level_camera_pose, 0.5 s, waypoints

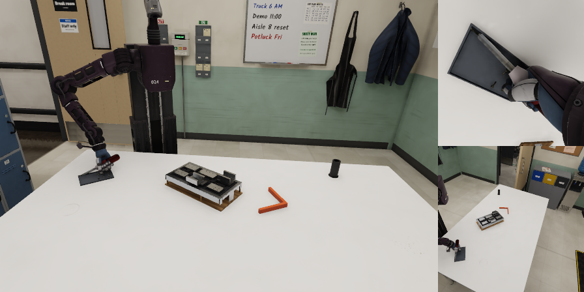R -532 645 1110, 46 45 -77, -4 87 49, 0, tips 31 55 85, 16 29 61, 5 28 61, -7 23 58, -17 23 57. Base. Camera 671, 1 41 91, 100 -2 0
R367661528546545423496587549000t500500500i500500500m500500500r500500500l500500500 B500500500

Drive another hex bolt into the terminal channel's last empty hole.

R366661527544539419499591542000t499504499i502509483m500509486r498513489l499511479
